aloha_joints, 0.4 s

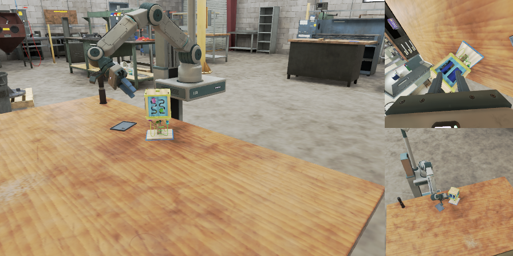R joints 79 50 -10 77 56 82 -14, 273 -556 954, 73 27 -63, -68 22 -69, 32. Torso joints 508. Base. Camera 1284 -1206 1231, -66 66 -35, 71 71 0
[1.386, 0.881, -0.174, 1.336, 0.981, 1.434, -0.250, 0.29, 0.508, 0.000, 0.000, 0.000]

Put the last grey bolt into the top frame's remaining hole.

[1.363, 0.852, -0.179, 1.392, 0.780, 1.247, -0.812, 0.29, 0.508, 0.000, 0.000, 0.000]
